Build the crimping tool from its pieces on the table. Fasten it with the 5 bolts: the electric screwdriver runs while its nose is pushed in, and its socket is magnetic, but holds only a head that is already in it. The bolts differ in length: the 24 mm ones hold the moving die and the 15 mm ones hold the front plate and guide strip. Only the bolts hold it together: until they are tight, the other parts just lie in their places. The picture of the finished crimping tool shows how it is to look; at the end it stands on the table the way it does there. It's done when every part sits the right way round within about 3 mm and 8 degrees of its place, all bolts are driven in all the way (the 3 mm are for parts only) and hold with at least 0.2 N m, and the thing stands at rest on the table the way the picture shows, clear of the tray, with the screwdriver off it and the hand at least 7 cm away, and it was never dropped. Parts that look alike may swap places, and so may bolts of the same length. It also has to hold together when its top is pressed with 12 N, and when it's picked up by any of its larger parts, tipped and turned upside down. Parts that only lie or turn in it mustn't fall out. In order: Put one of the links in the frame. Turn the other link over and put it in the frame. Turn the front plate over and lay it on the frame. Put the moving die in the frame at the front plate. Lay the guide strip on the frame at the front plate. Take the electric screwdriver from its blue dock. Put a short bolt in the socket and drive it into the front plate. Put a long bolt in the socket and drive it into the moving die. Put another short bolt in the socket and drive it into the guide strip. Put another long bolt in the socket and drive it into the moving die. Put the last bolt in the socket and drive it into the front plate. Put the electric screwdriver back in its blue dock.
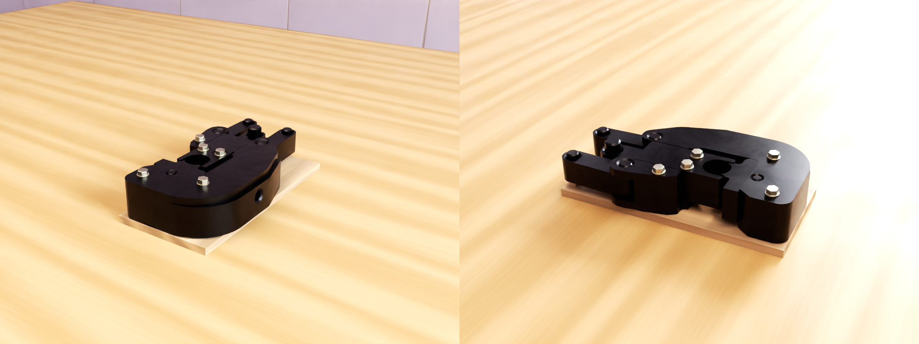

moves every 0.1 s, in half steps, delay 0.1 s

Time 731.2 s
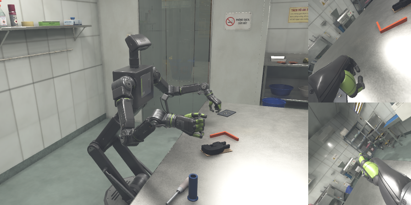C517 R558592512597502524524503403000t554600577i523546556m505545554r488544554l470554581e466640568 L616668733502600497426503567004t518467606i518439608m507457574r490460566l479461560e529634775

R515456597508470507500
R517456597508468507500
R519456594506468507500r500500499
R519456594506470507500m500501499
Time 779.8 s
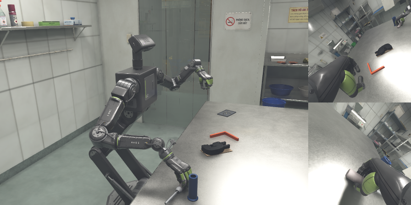C517 R534678518518597487580478444024t515525624i520563626m504564625r488564622l472560609e430630548 L589612696510598482452521585004t518467607i518439608m506457574r490460566l479461560e538618770

hold
Ri500480492
hold
R500494500
R500486500m501490496
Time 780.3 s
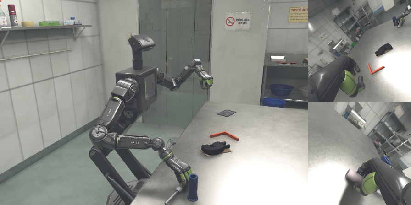C517 R534678518518597487580478444024t515525624i521563626m504564625r488564621l472560609e430630548 L589612696510598482452521585004t518467607i518439608m506457574r490460566l479461560e538618770

R500476500
R500468502t502535487
R498454500
R498438500
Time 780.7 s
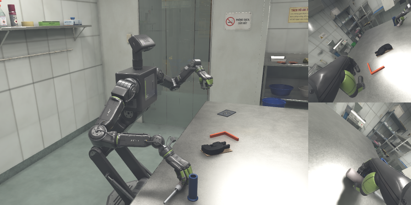C517 R534674518518598487579478443024t516524624i521563625m504563625r488562621l472560609e430628547 L589612696510598482452521585004t518467607i518439608m506457574r490460566l479461560e538618770

R500422502
R500412502t501535487e499448469
R500412500
R500418500
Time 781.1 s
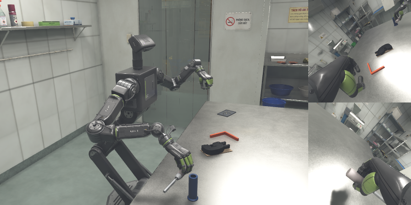C517 R534655518518597487579478443024t516524624i521563625m504563625r488562621l472560609e429617541 L589612696510598482452521585004t518467607i518439608m506457574r490460566l479461560e538618770

R502434500
R500452500
R500472500t500535487
hold
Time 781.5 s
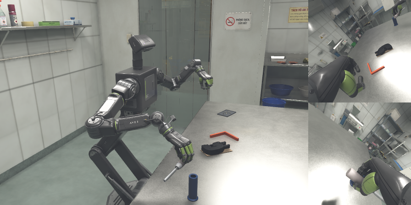C517 R534645518518597487579478443023t516524624i521563625m504563625r488562621l472560609e430612538 L589612696510598482452521585004t518467607i518439608m506457574r490460566l479461560e538618770

R498496500
Ri499481493
Rr500496499
hold
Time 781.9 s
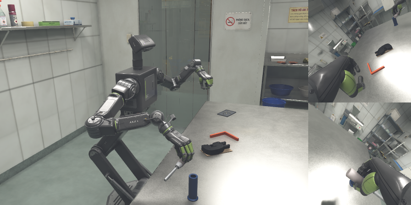C517 R534645518518597487579478444024t515524624i521563625m504563625r488562621l472560609e430612538 L589612696510598482452521585004t518467607i518439608m506457574r490460566l479461560e538618770

hold
hold
Rr500495498
hold
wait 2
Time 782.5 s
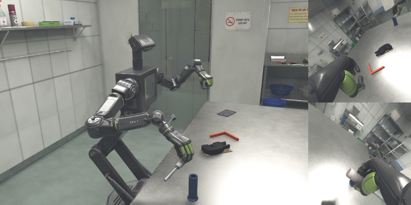C517 R534645518518597487579478443024t515524624i521563625m504563625r487562621l472560609e430612538 L589612696510598482452521585004t518467607i518439608m506457574r490460566l479461560e538618770

hold
hold
Rt500535487
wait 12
Rt500535487
hold
hold
Rr501495498
hold
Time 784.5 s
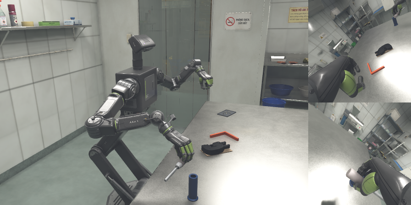C517 R534645518518597487579478443024t515524624i521563625m504563625r487563621l472560609e430612538 L589612696510598482452521585004t518467607i518439608m506457574r490460566l479461560e538618770

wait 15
Rt499535487
hold
hold
hold
Rt501534487
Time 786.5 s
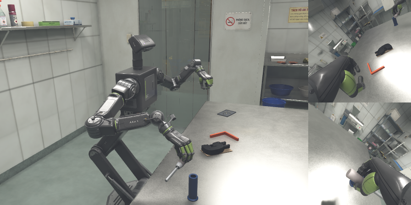C517 R534645518518597487579478443024t514524624i521563625m504563625r487563621l472560609e430612538 L589612696510598482452521585004t518467607i518439608m506457574r490460566l479461560e538618770

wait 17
Rt502534487
hold
hold
hold
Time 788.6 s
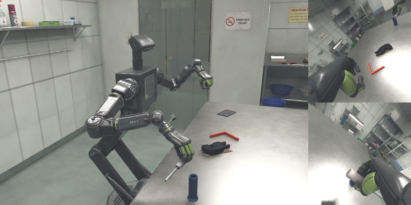C517 R534645518518597487579478443024t514524624i521563625m504563625r487563621l472560609e430612538 L589612696510598482452521585004t518467607i518439608m506457574r490460566l479461560e538618770

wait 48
R500492500502500498500
R502486498503502495500
R503478495507504492500
R505472493510504488500
R508462488513506483500
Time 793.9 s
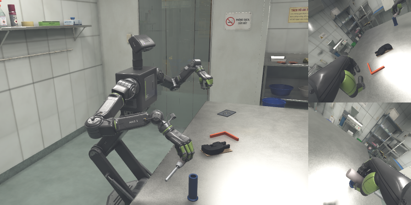C517 R535642517522597491577476441024t514524624i521563625m504563625r487563621l472560609e429613539 L589612696510598482452521585004t518467607i518439608m506457574r490460566l479461560e538618770

R508450482518508478500
R509442477521508473500
R511442477521510473500
R513440477523510472500e506508501
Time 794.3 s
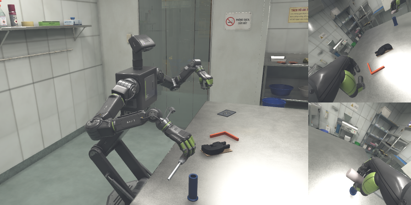C517 R538632513539592502569472433024t514524624i521563625m504563625r487563621l472560609e430617540 L589612696510598482452521585004t518467607i518439608m506457574r490460566l479461560e538618770

R512438479522510470500t502534488
R512440481522510470500
R513440483522510470500
R513442483520510471500
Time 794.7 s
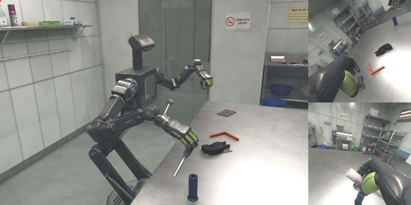C517 R542619509558580513558471424024t514524624i521563625m504563625r487563621l472560609e433619540 L589612696510598482452521585004t518467607i518439608m506457574r490460566l479461560e538618770

R511444483521510473500
R506456482523512472500
R500472482523514472500m500491497e507528515
R492490483523514472500
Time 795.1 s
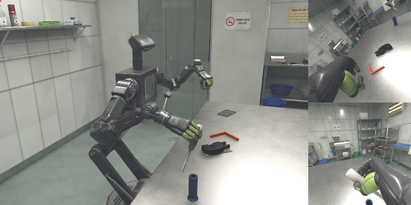C517 R544609506573566520547473416024t514524624i521563625m504563625r487563621l472560609e435622541 L589612696510598482452521585004t518467607i518439608m506457574r490460566l479461560e538618770

R486498485523514472500
R486502485523514472500
R487500487521514473500m501491496
R489500486521514473500
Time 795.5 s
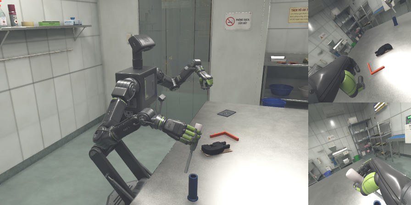C517 R543607502587545521533480408024t514524624i521563625m504563625r487563621l472560609e437631547 L589612696510598482452521585004t518467607i518439608m506457574r490460566l479461560e538618770

R489498486523514472500
R487498487523514474500
R487498487521512475500
R490498490516510480500
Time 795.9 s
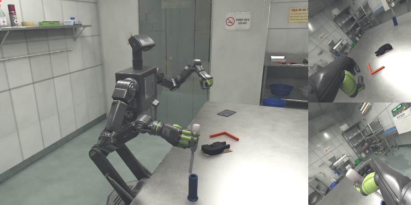C517 R540607498596521517518493402024t514524624i521563625m504563625r487563621l472560609e441642555 L589612696510598482452521585004t518467607i518439608m506457574r490460566l479461560e538618770

R492498493511508485500
R495498497507504492500
R498498498503502497500
hold
